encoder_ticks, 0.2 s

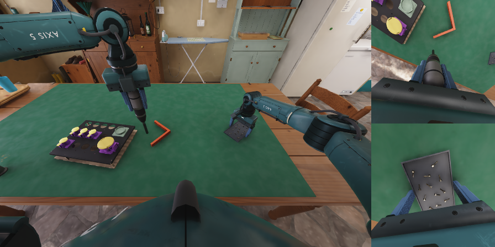R joints 73 30 -88 45 -96 75 -114, 600 -306 13, 0 0 -100, 77 63 0, 96. L joints 116 39 -101 101 -70 91 -105, 448 159 291, 1 -1 -100, 26 -97 1, 35. Torso joints 363. Base. Head 0 44. Camera 112 0 535, 72 0 -70, 0 -100 0
2882,2387,1048,2562,957,2904,754,96,3364,2493,894,3192,1254,3085,850,35,363,0,0,2048,2048,2549

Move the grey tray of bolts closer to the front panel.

2887,2393,1048,2575,957,2909,761,86,3366,2494,895,3195,1255,3086,851,25,363,0,0,2048,2048,2549
